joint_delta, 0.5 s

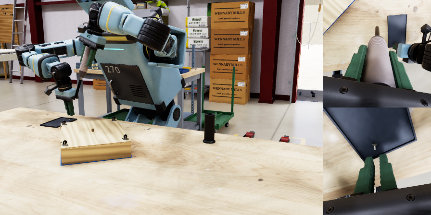R joints 112 39 -103 130 84 -80 -90, 321 -137 796, -17 0 -98, 2 -100 0, 10. L joints 128 34 -70 129 100 -89 98, 371 60 1054, 18 -29 -94, -3 -96 29, 33. Torso joints 376. Base. Camera 1254 1145 1168, -77 -60 -22, -61 79 -1

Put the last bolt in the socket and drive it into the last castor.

L494494495502486506506467 B500500500
